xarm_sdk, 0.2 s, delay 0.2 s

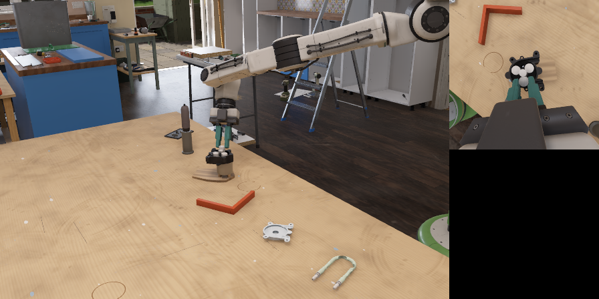R 687 -490 109, 32 35 -88, 73 -68 -1, 19. Base. Camera 1373 788 645, -45 -82 -36, -87 49 -4
arm.set_servo_cartesian([687.2, -490.1, 108.9, -179.6, -28.5, 46.8])
arm.set_gripper_position(175)
base.move(0.0, 0.0, 0.0)

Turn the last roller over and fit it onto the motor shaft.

arm.set_servo_cartesian([687.3, -490.1, 105.4, -179.7, -28.5, 46.8])
arm.set_gripper_position(4)
base.move(0.0, 0.1, 0.0)
